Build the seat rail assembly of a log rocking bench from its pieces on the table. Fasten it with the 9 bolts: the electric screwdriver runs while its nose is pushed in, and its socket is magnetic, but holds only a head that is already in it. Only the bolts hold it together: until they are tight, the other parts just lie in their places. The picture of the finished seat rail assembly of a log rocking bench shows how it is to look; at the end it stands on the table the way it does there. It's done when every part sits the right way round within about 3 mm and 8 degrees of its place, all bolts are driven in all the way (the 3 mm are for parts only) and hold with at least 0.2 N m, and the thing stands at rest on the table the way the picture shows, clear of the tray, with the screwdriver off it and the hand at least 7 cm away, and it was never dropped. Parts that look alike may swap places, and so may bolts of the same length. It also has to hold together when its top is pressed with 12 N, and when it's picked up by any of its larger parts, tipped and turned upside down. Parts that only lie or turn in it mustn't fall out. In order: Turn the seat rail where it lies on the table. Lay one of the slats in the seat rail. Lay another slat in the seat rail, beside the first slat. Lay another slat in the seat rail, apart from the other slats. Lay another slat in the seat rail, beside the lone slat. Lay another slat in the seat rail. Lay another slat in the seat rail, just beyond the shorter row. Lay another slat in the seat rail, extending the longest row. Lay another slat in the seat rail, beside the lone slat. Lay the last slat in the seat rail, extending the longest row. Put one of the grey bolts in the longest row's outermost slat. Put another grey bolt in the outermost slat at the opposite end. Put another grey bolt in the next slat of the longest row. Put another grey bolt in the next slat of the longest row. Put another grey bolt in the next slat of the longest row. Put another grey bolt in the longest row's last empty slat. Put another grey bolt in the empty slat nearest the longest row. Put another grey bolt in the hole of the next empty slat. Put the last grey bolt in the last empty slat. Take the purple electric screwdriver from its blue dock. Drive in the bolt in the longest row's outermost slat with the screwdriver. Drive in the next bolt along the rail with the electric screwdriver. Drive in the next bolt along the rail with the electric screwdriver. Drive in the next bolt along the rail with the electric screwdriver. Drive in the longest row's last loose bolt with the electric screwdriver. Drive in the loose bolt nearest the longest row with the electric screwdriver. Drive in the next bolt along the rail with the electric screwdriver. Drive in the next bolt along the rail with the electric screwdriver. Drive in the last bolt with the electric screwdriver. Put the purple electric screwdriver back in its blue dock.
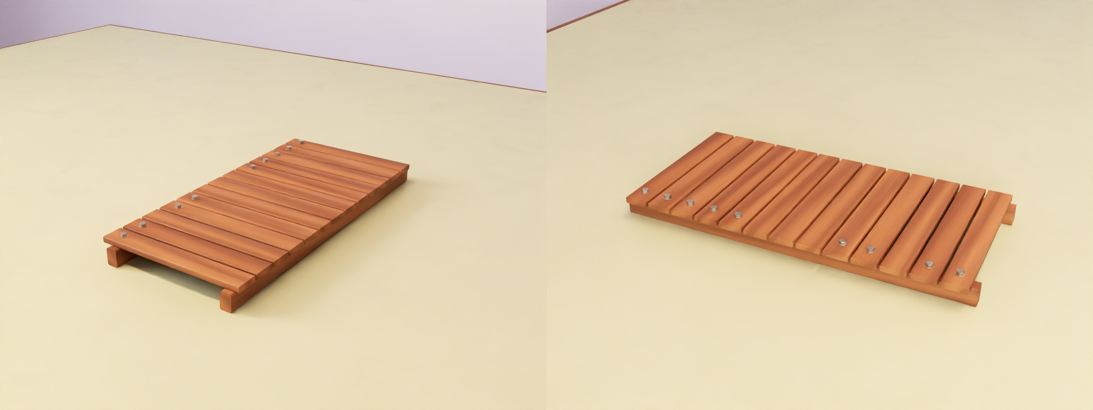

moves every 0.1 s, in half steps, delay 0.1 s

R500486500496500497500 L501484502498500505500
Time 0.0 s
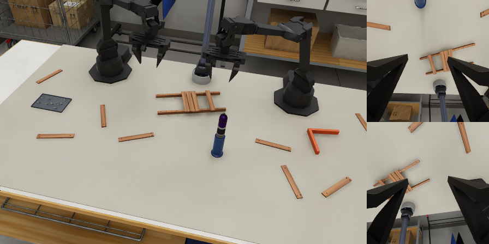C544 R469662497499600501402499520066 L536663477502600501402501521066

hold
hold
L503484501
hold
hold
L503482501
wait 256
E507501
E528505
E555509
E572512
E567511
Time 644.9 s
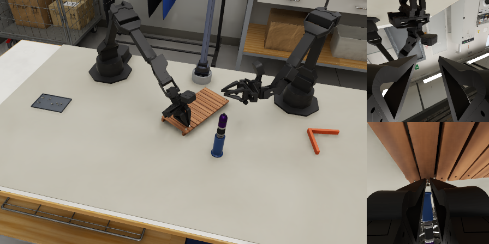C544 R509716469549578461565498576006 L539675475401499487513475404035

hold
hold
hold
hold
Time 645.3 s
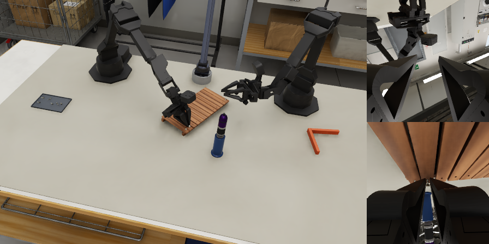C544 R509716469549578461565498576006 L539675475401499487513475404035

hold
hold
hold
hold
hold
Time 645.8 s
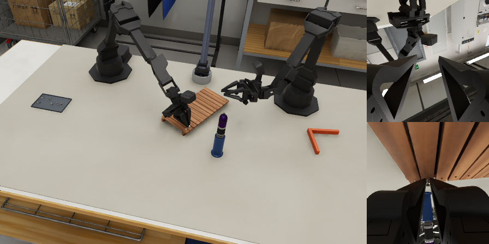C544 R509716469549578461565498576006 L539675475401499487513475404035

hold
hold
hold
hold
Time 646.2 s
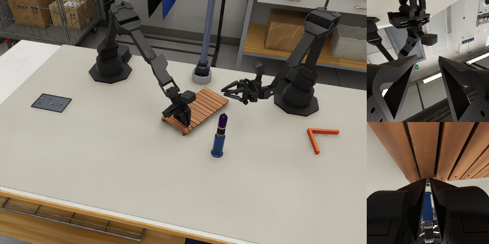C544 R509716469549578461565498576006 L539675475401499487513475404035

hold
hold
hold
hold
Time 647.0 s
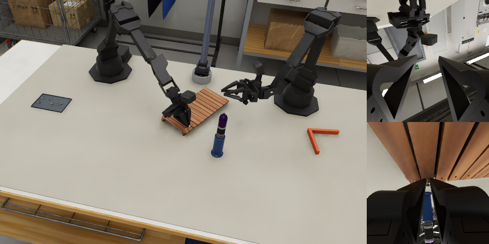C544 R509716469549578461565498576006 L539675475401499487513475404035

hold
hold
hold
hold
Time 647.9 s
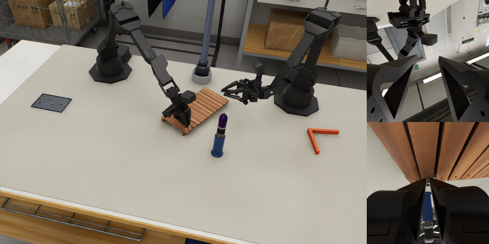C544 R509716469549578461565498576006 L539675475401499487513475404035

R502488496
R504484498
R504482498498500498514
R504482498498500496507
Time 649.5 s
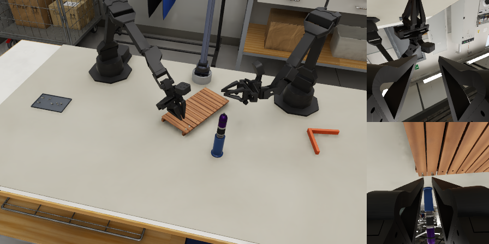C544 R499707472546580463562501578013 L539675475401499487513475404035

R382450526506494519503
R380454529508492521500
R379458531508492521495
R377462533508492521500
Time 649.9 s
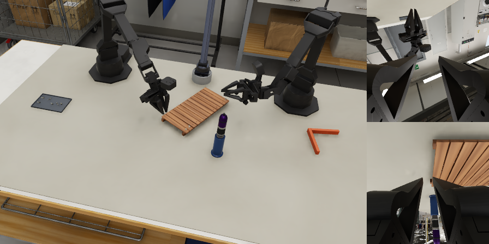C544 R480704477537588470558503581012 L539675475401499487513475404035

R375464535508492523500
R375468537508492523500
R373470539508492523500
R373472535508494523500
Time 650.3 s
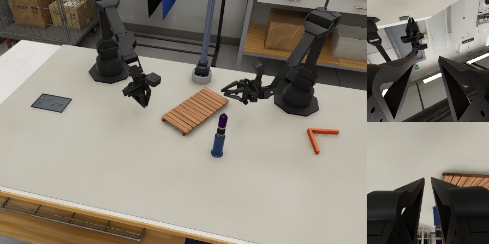C544 R460702483525594478554505584011 L539675475401499487513475404035

R373474533509494525500
R373478531509494525500
R375482531509492525500
R372484529509492525500
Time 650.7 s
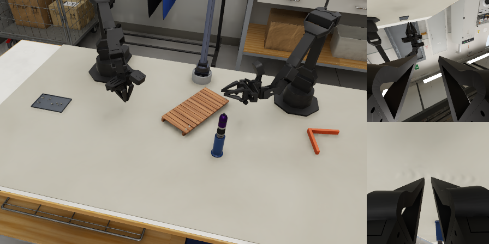C544 R440701488512598486549507587011 L539675475401499487513475404035

R370488530509492525500
R367490532509494525500
R367494534509494525500
R369496538509494527500
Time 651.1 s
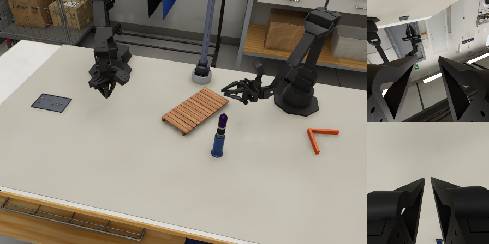C544 R419701493498600494544507590011 L539675475401499487513475404035

R371500538509494527500
R373502535507494527500
R373508533509494527500
R371512534511492527500
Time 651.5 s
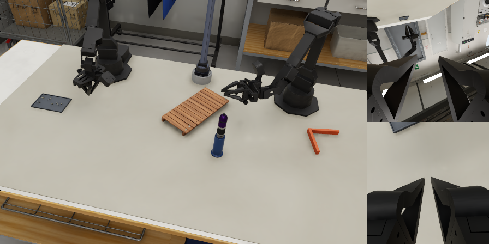C544 R398704499484599500539506592011 L539675475401499487513475404035

R369516532513492527500
R364518530513492527500
R365522532513494529500
R369522534513494529500
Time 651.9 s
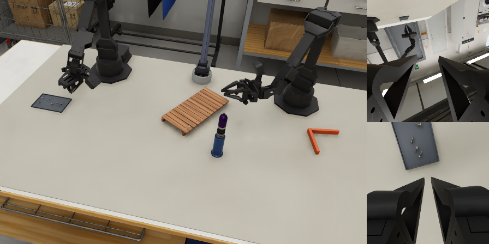C544 R377707505469595507534505594011 L539675475401499487513475404035

R371522536513492527500
R373522537513492527500
R375524537513492527500
R385528532511492525500
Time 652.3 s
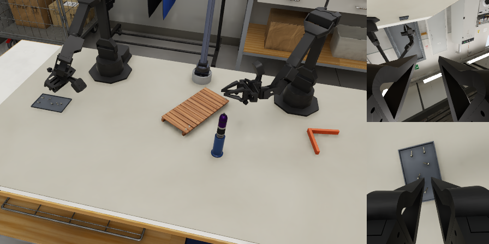C544 R357711511455589512531502595011 L539675475401499487513475404035

R402530526510492521500
R422534522508494515500
R447530516505496512500
R469524507
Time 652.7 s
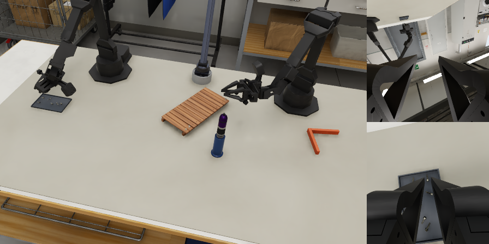C544 R343717515447583516528500596011 L539675475401499487513475404035

R486516499
hold
R496502498
hold
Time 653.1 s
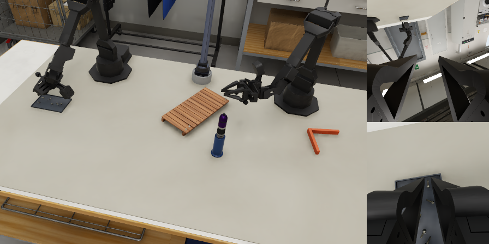C544 R342719515446582516527500596011 L539675475401499487513475404035

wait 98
R496496496
R498500496500496500500
R497506494
R500512496500492500500
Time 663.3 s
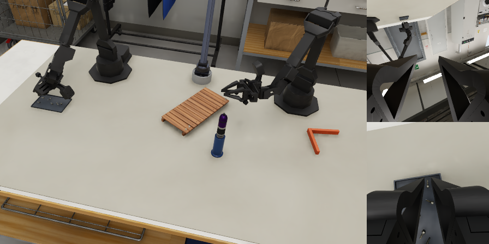C544 R342720515446583516527499596011 L539675475401499487513475404035

R500514498498492502500
R500514500498492502500
R500512498
R500510498
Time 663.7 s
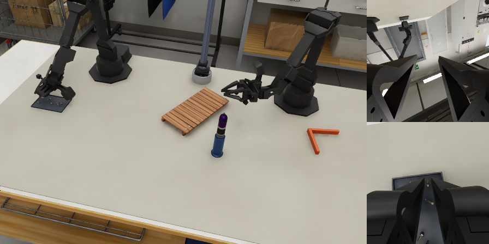C544 R342722515445582514523499597011 L539675475401499487513475404035

R500506498500498500500
R500506500502498500500
R502504500
R500504500
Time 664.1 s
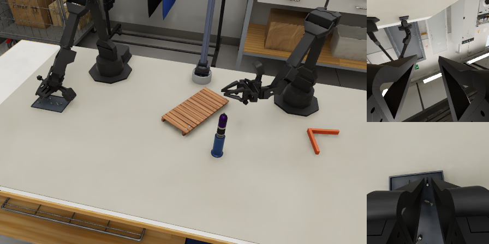C544 R342724515445582514522499597011 L539675475401499487513475404035

hold
hold
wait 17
R502504502500500498489
hold
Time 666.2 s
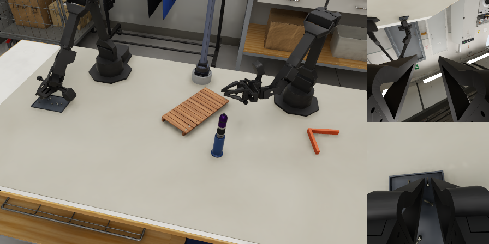C544 R342724515445582514522499598011 L539675475401499487513475404035

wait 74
R500500502
R498484496498500502500
R493468491494500505500
R495452488494498505500
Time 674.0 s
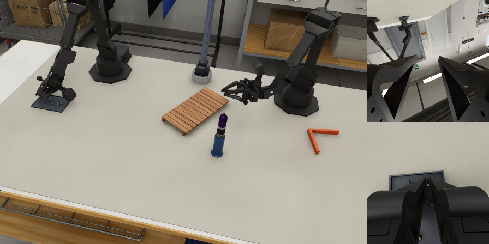C544 R342723515445582514521498598006 L539675475401499487513475404035

R498440484494494505500
R510440483498488502500
R524444481502480500500
R538452478506470499500
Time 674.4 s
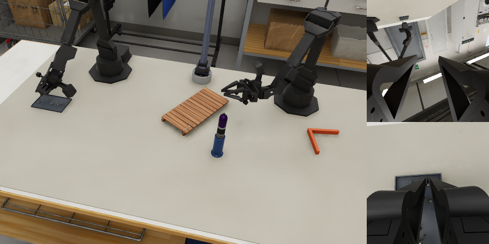C544 R344717514445582512515496599006 L539675475401499487513475404035

R546458477510464499500
R554468480512460499500
R557472484512458499500
R559476486512456499500
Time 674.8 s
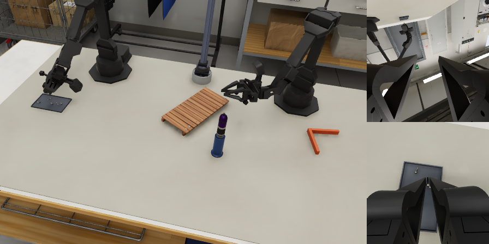C544 R352713511444583506493488599006 L539675475401499487513475404035

R561476486512456501500
R561478484512456501500
R559478484512456501500
R557476484514456501500
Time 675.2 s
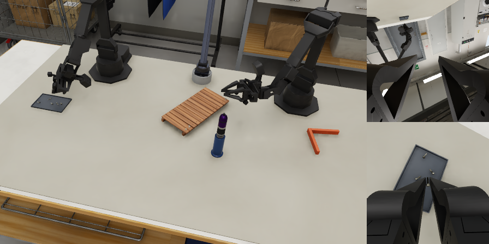C544 R362711509444583499468479592006 L539675475401499487513475404035

R557476486514456501500
R559476486512456501500
R559478486512456501500
R561478486512456501500
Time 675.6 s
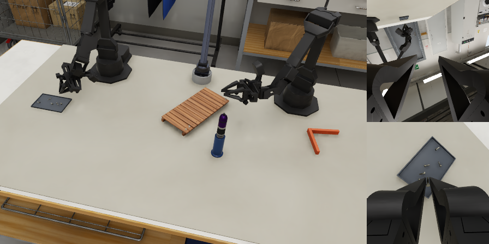C544 R371709507445583493446471579006 L539675475401499487513475404035

R561478486512456503500
R560474482510456503500
R558472480510456503500
R558474482510454503500
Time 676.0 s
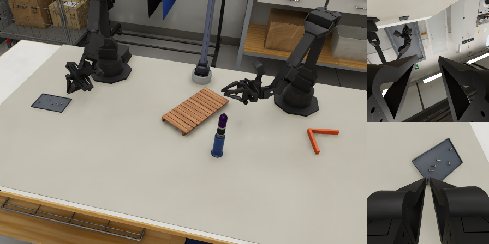C544 R381707505447584487428464559006 L539675475401499487513475404035

R558478482510456503500
R560478482508456503500
R561480484509456505500
R558478482509456505500
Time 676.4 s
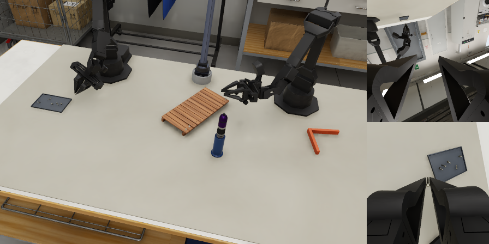C544 R390706503450584481416458536006 L539675475401499487513475404035

R558478482511454505500
R560480480511456505500
R562482479511456505500
R564482479511456507500
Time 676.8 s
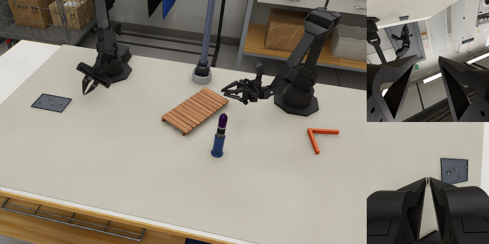C544 R400705501452585476412453509006 L539675475401499487513475404035

R562484479511454507500
R562484481511456507500
R560484482511456507500
R562484481511456507500
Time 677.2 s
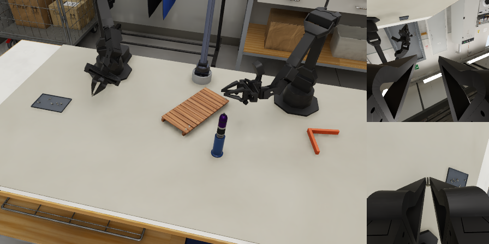C544 R409703499456585471415450482006 L539675475401499487513475404035

R562486479509454507500
R564486477509454507500
R564488477507454507500
R566488479507454507500
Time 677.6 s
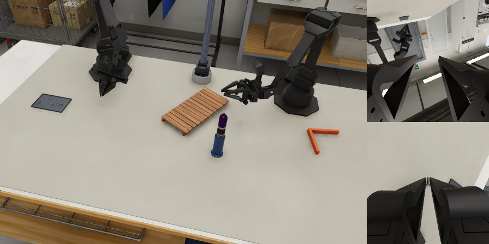C544 R419703497460585466426448457006 L539675475401499487513475404035

R566486479507454507500
R566486481507454509500
R564488481507454509500
R564488479505456510500
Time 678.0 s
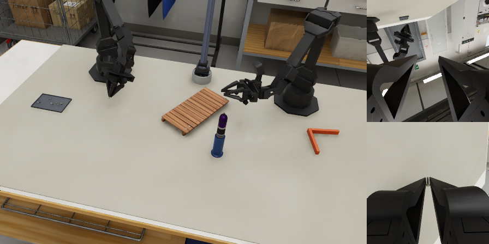C544 R428702495464585461443447437006 L539675475401499487513475404035

R564488477505454510500
R564488477505454510500
R564488477505454510500
R564488477503454510500
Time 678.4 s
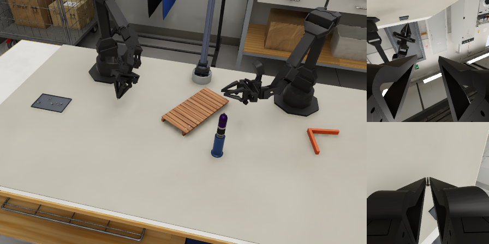C544 R437702493469585457466448422006 L539675475401499487513475404035

R566490479503454510500
R566490479503454512500
R568490477503454512500
R568490477501454512500
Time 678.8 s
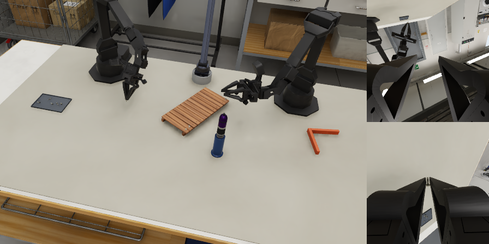C544 R446702490474585453491450414006 L539675475401499487513475404035

R566488479501454510500
R568490479501454510500
R568490479501454512500
R570492479501456512500
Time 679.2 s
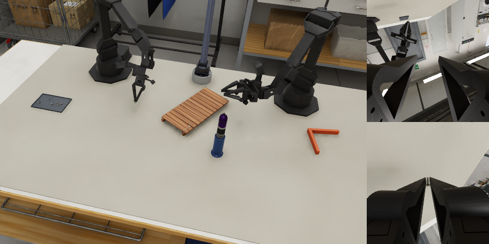C544 R456702488480584450518453414006 L539675475401499487513475404035

R568492481499456512500
R568490481499456510500
R566490481499454510500
R566490479499454512500
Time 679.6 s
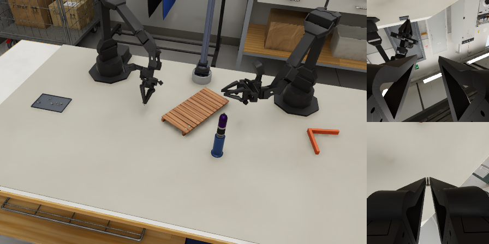C544 R465702486486584447543457421006 L539675475401499487513475404035

R566492481499454512500
R568492481497456512500
R571492483497456510500
R571492483497456510500
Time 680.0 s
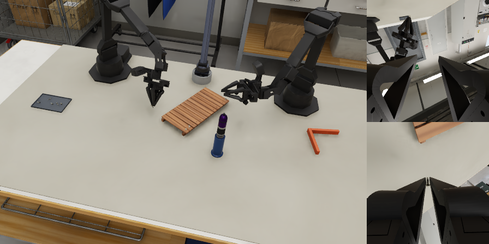C544 R474703483492583445566463434006 L539675475401499487513475404035

R569490483495454513500
R568492481495454513500
R566492481495454513500
R566492481495456511500
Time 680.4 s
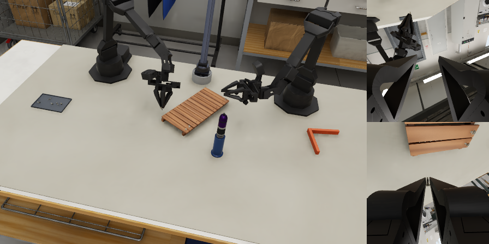C544 R484704481499583444584470454006 L539675475401499487513475404035

R567492483495456511500
R569490483493456511500
R571490483493456511500
R573490482493456511500
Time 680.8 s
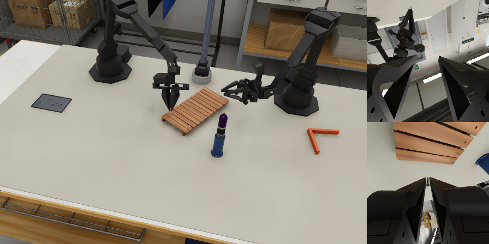C544 R493705479506582443595478478006 L539675475401499487513475404035

R571490483493456511500
R571490483491456511500
R569490485491456511500
R569490485489456511500
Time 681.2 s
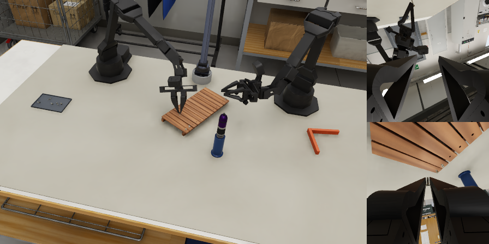C544 R502706476513581443599487503006 L539675475401499487513475404035

R569490485489458511500
R565494485489460509500
R559498486491464507500
R547504487492472505500
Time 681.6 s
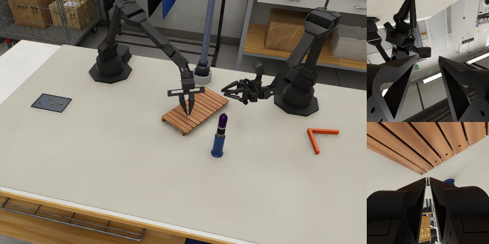C544 R511708475519580443596496527006 L539675475401499487513475404035

R537506486492480503500
R525500489
hold
R514484495496496496500
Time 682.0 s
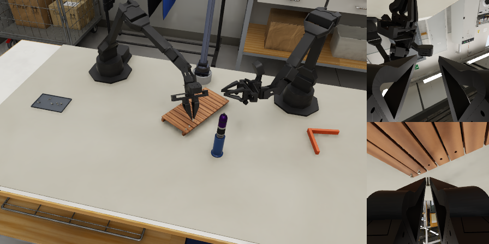C544 R514711473521580444594500534006 L539675475401499487513475404035

hold
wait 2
R510488499498498496500
R508498501498498498500
R506502503
